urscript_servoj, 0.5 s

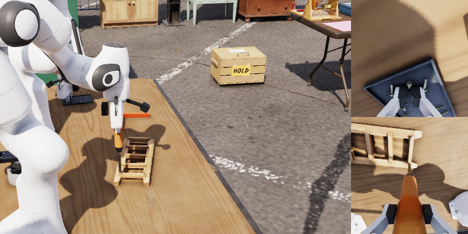R joints 28 -21 16 158 8 43 49, 335 -102 225, 1 0 -100, -21 -98 0, 34. L joints -61 18 1 163 10 0 -95, 216 665 16, 0 0 -100, 43 90 0, 7. Camera 111 -1511 940, 26 86 -43, 96 -28 2
servoj([0.4923, -0.3670, 0.2824, 2.7518, 0.1389, 0.7454, 0.8626]) # right
rq_move(145) # right
servoj([-1.0691, 0.3121, 0.0150, 2.8389, 0.1700, 0.0008, -1.6633]) # left
rq_move(231) # left

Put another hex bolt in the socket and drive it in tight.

servoj([0.4917, -0.3526, 0.2838, 2.7624, 0.1406, 0.7192, 0.8606]) # right
rq_move(255) # right
servoj([-1.0687, 0.3162, 0.0148, 2.8375, 0.1699, -0.0014, -1.6630]) # left
rq_move(227) # left
